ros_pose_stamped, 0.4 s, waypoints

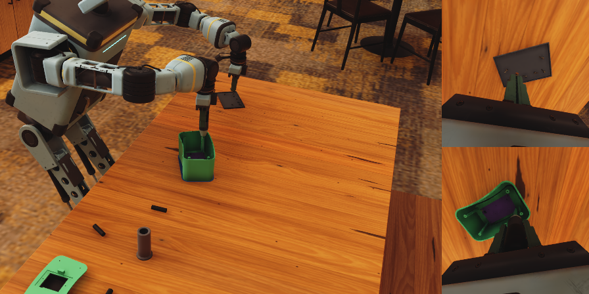R 499 4 921, 1 0 -100, -23 97 0, 34. L 477 458 837, -7 -1 -100, -8 100 0, 2. Base. Camera 1042 -1597 1923, -24 80 -55, 95 32 6
right_pose: {position: {x: 0.4991, y: 0.0040, z: 0.9210}, orientation: {x: -0.115, y: 0.993, z: 0.002, w: 0.003}}
right_gripper: {position: 0.0338}
left_pose: {position: {x: 0.4773, y: 0.4584, z: 0.8374}, orientation: {x: 0.042, y: -0.999, z: 0.003, w: 0.033}}
left_gripper: {position: 0.0016}
base: {forward: 0.0000, left: 0.0000, turn_left: 0.000}

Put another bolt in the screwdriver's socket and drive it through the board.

right_pose: {position: {x: 0.4994, y: 0.0039, z: 0.9173}, orientation: {x: -0.115, y: 0.993, z: 0.004, w: 0.003}}
right_gripper: {position: 0.0000}
left_pose: {position: {x: 0.4779, y: 0.3998, z: 0.8836}, orientation: {x: 0.269, y: -0.942, z: 0.058, w: 0.190}}
left_gripper: {position: 0.0001}
